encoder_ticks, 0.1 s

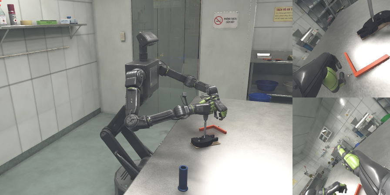R joints 12 41 -9 106 99 -24 37, 538 -191 262, 27 96 3, 96 -27 6, 0, tips 65 95 80, 22 47 76, 5 45 76, -12 44 75, -29 47 75. L joints 62 23 -70 77 58 -52 8, 585 27 60, 3 -2 -100, -73 68 -4, 4, tips 17 -34 106, 18 -61 108, 6 -44 74, -10 -40 66, -22 -39 60. Torso joints 395. Base. Camera 695 -1679 749, -35 89 -30, 93 36 -2
2188,2511,1944,3254,3173,1776,2474,0,65,95,80,22,47,76,5,45,76,-12,44,75,-29,47,75,2748,2308,1247,2925,2704,1453,2141,4,17,-34,106,18,-61,108,6,-44,74,-10,-40,66,-22,-39,60,395,0,0,2048

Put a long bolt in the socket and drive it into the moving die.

2185,2512,1947,3254,3176,1773,2470,0,64,95,80,22,47,74,5,45,74,-12,44,72,-29,47,73,2748,2308,1246,2925,2704,1452,2141,3,18,-33,107,18,-61,108,6,-44,74,-10,-40,66,-22,-39,60,395,0,0,2048
